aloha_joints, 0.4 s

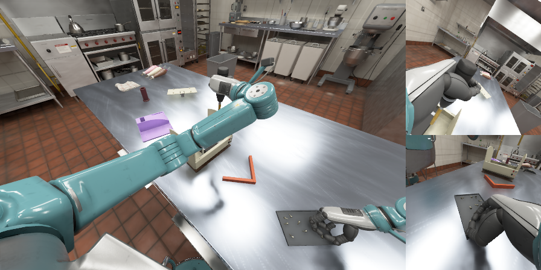R joints 39 58 -42 88 109 -80 -51, 384 -288 -1, -47 16 -87, 32 95 0, 0, tips 19 38 105, 19 56 106, 7 43 67. L joints 69 -3 -46 82 -46 -111 138, 667 143 323, 94 20 -26, 19 -98 -4, 0, tips 15 -43 122, 21 -47 125, 5 -42 122. Torso joints 231. Base. Head 21 45. Camera 176 30 527, 66 26 -70, 36 -93 0
[1.205, -0.057, -0.810, 1.438, -0.807, -1.936, 2.413, 0.00, 0.015, -0.043, 0.122, 0.021, -0.047, 0.125, 0.005, -0.042, 0.122, 0.676, 1.018, -0.730, 1.534, 1.907, -1.395, -0.887, 0.00, 0.019, 0.038, 0.105, 0.019, 0.056, 0.106, 0.007, 0.043, 0.067, 0.231, 0.000, 0.000, 0.000, 0.370, 0.779]

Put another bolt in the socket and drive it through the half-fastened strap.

[1.207, -0.059, -0.808, 1.439, -0.805, -1.939, 2.408, 0.00, 0.029, -0.075, 0.104, 0.017, -0.013, 0.101, 0.005, -0.035, 0.117, 0.677, 1.019, -0.729, 1.534, 1.910, -1.396, -0.887, 0.00, 0.018, 0.041, 0.105, 0.019, 0.053, 0.107, 0.007, 0.044, 0.065, 0.231, 0.000, 0.000, 0.000, 0.368, 0.779]
